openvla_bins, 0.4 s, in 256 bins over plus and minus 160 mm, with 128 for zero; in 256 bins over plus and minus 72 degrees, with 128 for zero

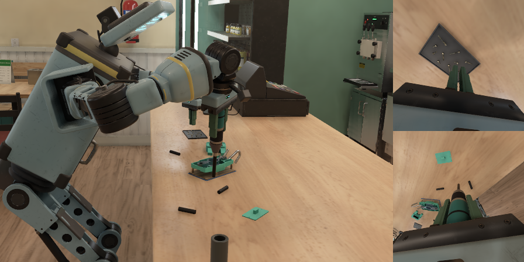R 59 -4 1223, -4 88 48, -56 38 -74, 37. L -20 -42 2187, -2 96 26, -68 -21 71, 6. Base. Camera 578, 2 -97 -26

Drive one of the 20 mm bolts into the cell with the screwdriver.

126 113 201 136 118 123 0 120 134 142 129 64 110 19 128 128 128
